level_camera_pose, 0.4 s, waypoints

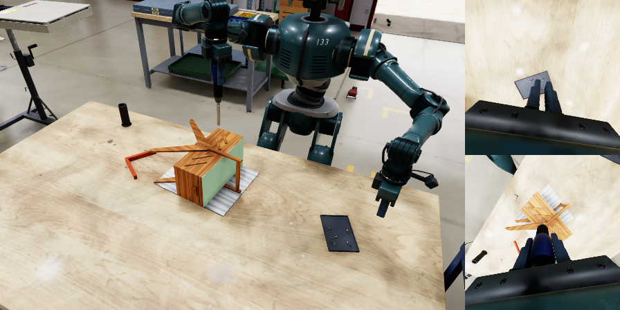R -43 445 980, 1 100 0, 49 0 -87, 35. L 433 683 632, 3 100 -2, -56 0 -83, 10. Base. Camera 860, 1 61 79, 100 -1 0
R489611495501600500549500413035 L608671408503600498444500417010 B500500500

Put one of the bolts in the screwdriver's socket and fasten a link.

R489611495501600500549500413001 L581699415500600500423500436009
